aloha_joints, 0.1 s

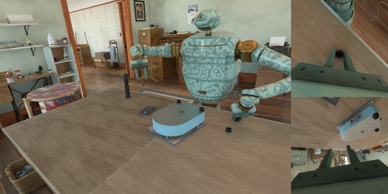R joints 98 75 -78 119 115 -62 9, 521 -251 261, 46 54 -71, -76 65 0, 44. L joints 59 69 -76 118 126 -97 -74, 302 270 19, -44 -28 -85, -54 84 1, 26. Torso joints 253. Base. Camera 1293 436 535, -70 -61 -37, -63 77 -8
[1.035, 1.207, -1.322, 2.061, 2.197, -1.690, -1.290, 0.24, 1.704, 1.317, -1.367, 2.069, 2.011, -1.083, 0.159, 0.40, 0.253, 0.000, 0.000, 0.000]

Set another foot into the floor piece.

[1.059, 1.222, -1.315, 2.084, 2.229, -1.713, -1.267, 0.00, 1.704, 1.317, -1.367, 2.070, 2.011, -1.083, 0.159, 0.40, 0.253, 0.000, 0.000, 0.000]
